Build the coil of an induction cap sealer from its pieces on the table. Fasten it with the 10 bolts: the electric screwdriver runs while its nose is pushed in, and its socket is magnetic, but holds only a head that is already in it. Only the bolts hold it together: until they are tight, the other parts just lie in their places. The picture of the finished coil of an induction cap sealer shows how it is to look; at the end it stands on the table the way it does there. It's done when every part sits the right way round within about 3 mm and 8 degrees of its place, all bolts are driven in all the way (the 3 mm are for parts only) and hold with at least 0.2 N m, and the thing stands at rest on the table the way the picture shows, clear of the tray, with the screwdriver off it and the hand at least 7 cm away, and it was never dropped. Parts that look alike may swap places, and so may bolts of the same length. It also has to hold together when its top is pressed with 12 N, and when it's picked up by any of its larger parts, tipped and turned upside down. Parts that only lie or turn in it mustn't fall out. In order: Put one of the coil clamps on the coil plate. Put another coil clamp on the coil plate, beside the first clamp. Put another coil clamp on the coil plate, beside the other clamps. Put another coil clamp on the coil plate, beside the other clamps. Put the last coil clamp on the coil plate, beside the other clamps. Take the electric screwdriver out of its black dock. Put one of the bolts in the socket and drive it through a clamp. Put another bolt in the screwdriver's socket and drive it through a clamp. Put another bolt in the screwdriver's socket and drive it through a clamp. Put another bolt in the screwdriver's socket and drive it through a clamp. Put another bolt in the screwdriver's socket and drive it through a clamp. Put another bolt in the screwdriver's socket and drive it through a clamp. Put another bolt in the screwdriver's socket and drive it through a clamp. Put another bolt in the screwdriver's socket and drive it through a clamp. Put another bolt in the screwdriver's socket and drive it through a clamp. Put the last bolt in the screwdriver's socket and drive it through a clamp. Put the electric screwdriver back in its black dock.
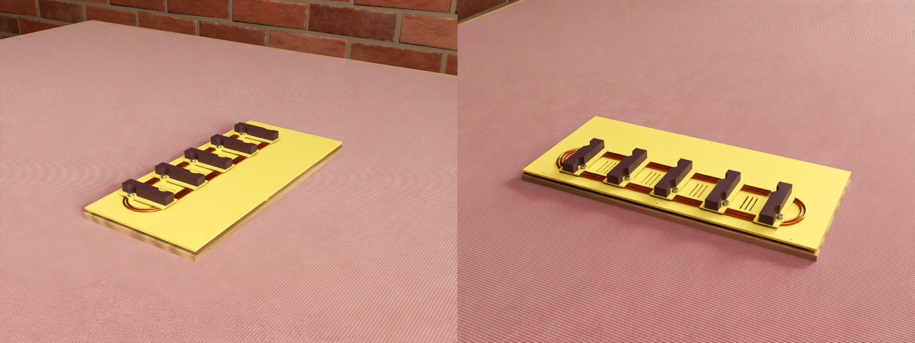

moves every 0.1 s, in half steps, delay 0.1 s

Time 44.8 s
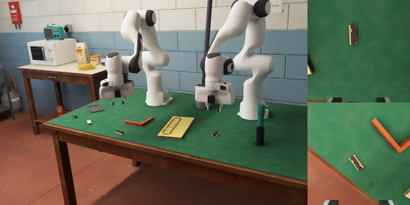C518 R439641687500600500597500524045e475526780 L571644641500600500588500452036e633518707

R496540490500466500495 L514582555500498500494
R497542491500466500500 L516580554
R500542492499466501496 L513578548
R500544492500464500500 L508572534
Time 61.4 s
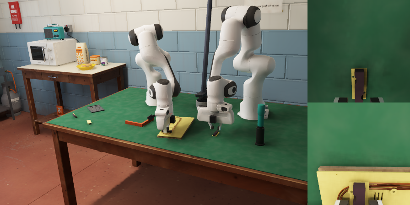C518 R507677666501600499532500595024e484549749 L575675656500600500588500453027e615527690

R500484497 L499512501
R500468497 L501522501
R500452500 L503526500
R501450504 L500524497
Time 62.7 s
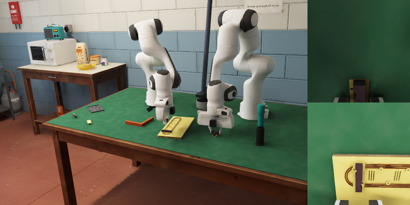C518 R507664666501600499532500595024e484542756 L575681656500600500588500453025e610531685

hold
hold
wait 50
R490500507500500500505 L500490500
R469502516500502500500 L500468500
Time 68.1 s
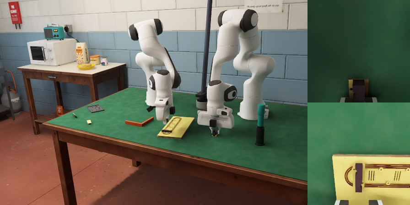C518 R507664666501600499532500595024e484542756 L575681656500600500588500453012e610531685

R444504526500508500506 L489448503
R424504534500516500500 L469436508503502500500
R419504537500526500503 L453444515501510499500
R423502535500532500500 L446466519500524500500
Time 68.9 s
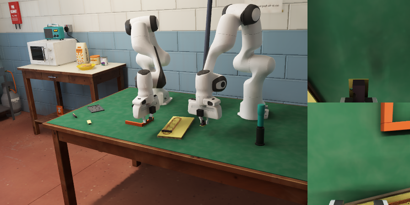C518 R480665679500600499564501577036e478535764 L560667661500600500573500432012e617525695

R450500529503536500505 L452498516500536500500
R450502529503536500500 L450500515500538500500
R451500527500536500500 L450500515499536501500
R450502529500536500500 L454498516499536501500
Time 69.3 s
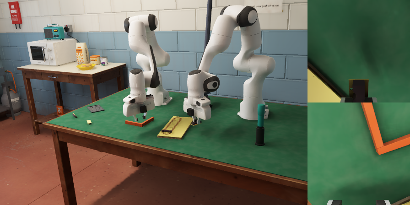C518 R469665685501600499583500556041e477533767 L549667664501600500551500414012e613526694

R447500526500536500505 L456498518500536500500
R447502526501536501500 L454498516501536501500
R447500526501536501500 L453500517501536501500
R450500526500536500500 L456500518500536500500
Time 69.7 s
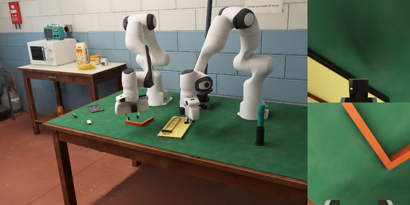C518 R457665691500600499595500531046e475532770 L539667668500600500525500403012e610528692

R447500526500536500505 L454498519499536501500
R446500524500536500500 L454498516500536503500
R446500524500536500500 L454498516501536501500
R449502524500536500500 L456498518500536500500
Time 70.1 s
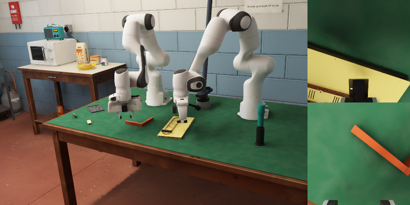C518 R446665696500600499600500504051e473531772 L529667671500600500497500400012e606531691

R451502525501536501504 L449500519499536501500
R451500527501538501500 L437504524499534501500
R450500529500536500503 L437514521500526500500
R446502530500536500500 L450530515
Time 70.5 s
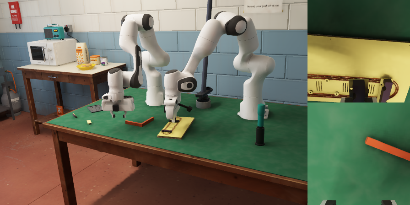C518 R436665701500600500598500479055e471531773 L519667675500600500474500404012e601535689

R446504530500536500500 L472542505501502501500
R447502529500536500500 L489542503
R449500527500536500505 L499532501
R450502529500536500500 L501516501499500501500
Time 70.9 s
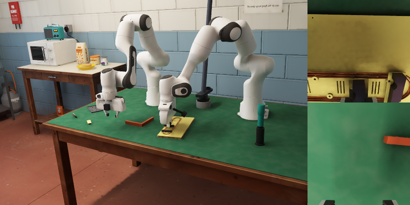C518 R423665708500600499587500450063e468531774 L511675677500600501468501405012e593542686

R450504529501536501500
R447502526501536501500
R446500524500536500505 L500500500
R447498526500536500500
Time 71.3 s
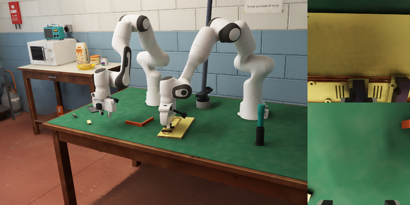C518 R412666714500600500570500428068e465532774 L511676677499600500468500405012e592543686

R446498527500536500503
R439500529500536500500
R427502534500536500504
R416502542500532500500
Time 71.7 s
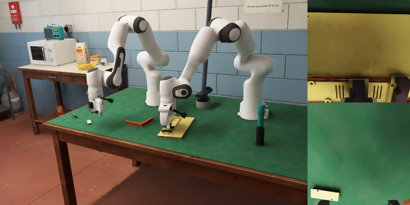C518 R399666720500600500547500412075e462533774 L511676677499600500468500405012e592543686

R419508542500524500503e473518492
R433526537500514500500
R456542523501504501500
R477546511 L500500500
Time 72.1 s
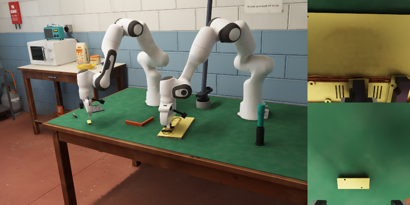C518 R383670728500600500533500405078e455538773 L511676677499600500468500405012e592543686

R494536500
R501518499
hold
hold
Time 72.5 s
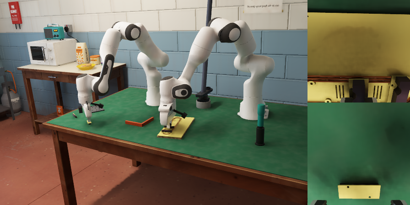C518 R381676729500600500533500406078e451542770 L511676677500600500468500405012e592543686

hold
hold
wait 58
L501504499
L501506499500500503500
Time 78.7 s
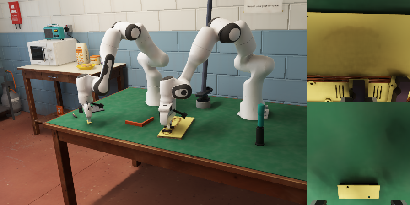C518 R382676729499600500533500406078e451542770 L511676677500600500468500405012e592543686

L500506500
L500504500
hold
hold
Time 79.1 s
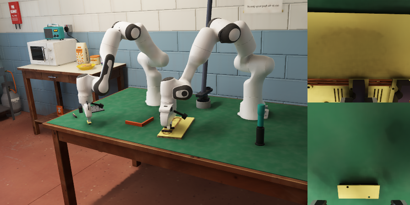C518 R382676729499600500533500406078e451542770 L512678677498600500468499405012e592544685

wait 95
L500500500500500500515
L500500500500500500512
hold
hold
R500502500 L500498500
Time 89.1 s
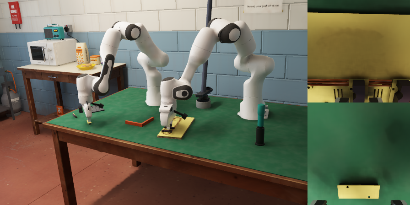C518 R382676729499600500533500406078e451542770 L512678677498600500468499405024e592544685

R500510500 L500486500
R500522503 L499472499
R501526501 L499458499
R501524501 L500450500
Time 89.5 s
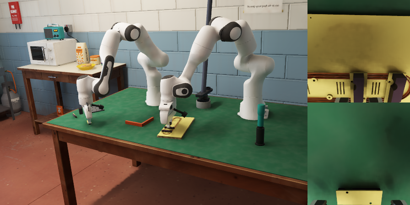C518 R382678729500600500533500406078e450544769 L511675677498600500468499405024e593542686

R503516500 L500454500
R500508500 L500466500
L501482499
hold
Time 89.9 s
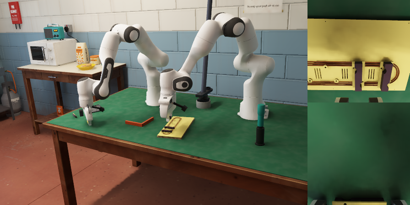C518 R382682729500600500533500406078e449546768 L512666677498600500468499405024e598537688

hold
R500500500500500500460
R500500500500500500460
R500500500500500500460
hold
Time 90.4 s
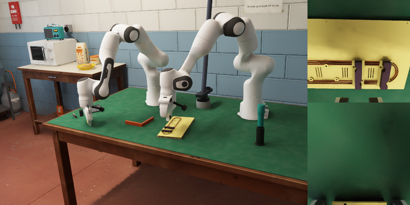C518 R382682729500600500533500406078e449546768 L512665677498600500468499405024e599536688

R500500500500500500460
R500500500500500500490
R500500500500500500490
R500500500500500500490
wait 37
R500494500
R500474500
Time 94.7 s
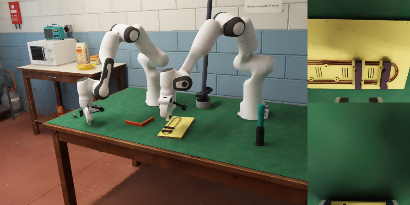C518 R382682729500600500533500406058e449546768 L512665677498600500468499405024e599536688

R506452497
R524432491499502499500
R546430484494502497500
R565444481486506494500
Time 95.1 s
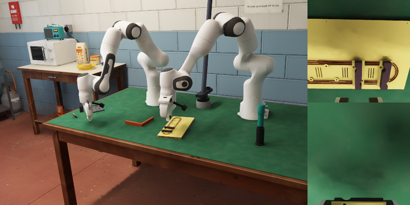C518 R384673728500600499532500405058e454540771 L512665677498600500468499405024e599536688

R580464479479510487500
R573474477473512484500
R563476479469514482500 L500496503501500501500
R553482483471514481500 L496480507506500503500
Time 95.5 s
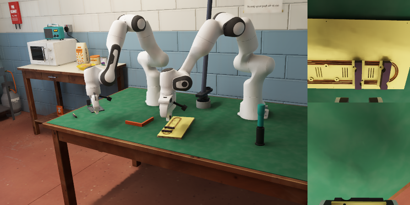C518 R397664725505599487527487405058e461531780 L512665677498600500468499405024e599536688

R548484484471514481500 L493466510513500504500
R547484485472512480500 L491460511522500509500
R547482485472512480500 L491464514529500513504
R550484483472512480500 L488468511532500513500
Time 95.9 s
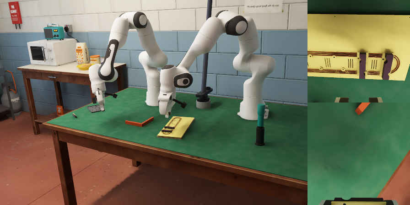C518 R409660721515592465514463408058e463527786 L511660679496600506468505405024e603534687

R553486483471512478500 L486474511534500515500
R553484483472512477500 L483476511535500516500
R548482484472510477500 L481474512536500515500
R546482484472508477500 L477474511535500513500
